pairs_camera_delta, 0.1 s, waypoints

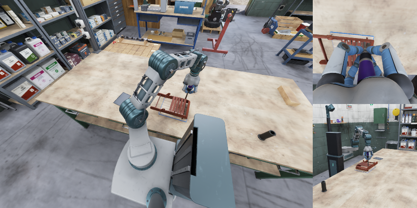R 251 -106 815, 2 58 82, 53 69 -50, 21, tips 0 -20 155, 19 0 156, 0 20 155, -19 0 154. Base. Head -75 54. Camera 773, 0 -59 -81

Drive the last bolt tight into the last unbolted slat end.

position x=+0 y=-2 z=+1 rotation rx=+0.1 ry=+0.0 rz=-0.5 grip=-16 thumb thumb_x=+0 thumb_y=+22 thumb_z=-13 index index_x=-38 index_y=-1 index_z=-30 middle middle_x=+2 middle_y=-38 middle_z=-27 ring ring_x=+35 ring_y=-1 ring_z=-25 | base forward=+0 left=+0 turn_left=+0.0 | head pan=+0.4 tilt=-0.1
